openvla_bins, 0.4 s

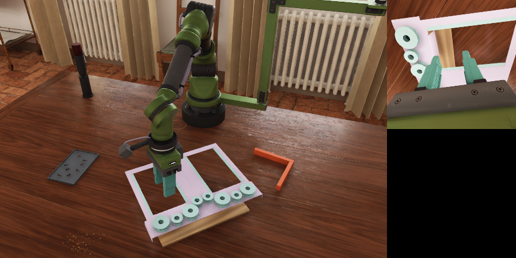R -73 142 842, -1 82 57, -50 -50 71, 42. Camera 1478, -1 -81 -58

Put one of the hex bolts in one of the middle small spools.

70 101 168 126 155 155 98
